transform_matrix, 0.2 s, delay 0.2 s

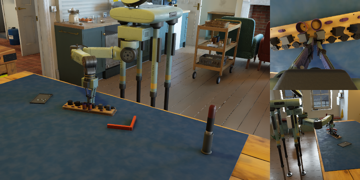R 623 -12 41, 4 1 -100, 15 -99 -1, 8. Base. Camera 1718 994 707, -79 -49 -37, -54 84 2
matrix: 0.987 0.153 0.043 0.623 0.152 -0.988 0.015 -0.012 0.045 -0.008 -0.999 0.041; gripper: 0.008
base: 0.000 0.000 0.000

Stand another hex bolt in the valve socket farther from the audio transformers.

matrix: 0.987 0.152 0.043 0.623 0.151 -0.988 0.015 -0.012 0.045 -0.008 -0.999 0.054; gripper: 0.009
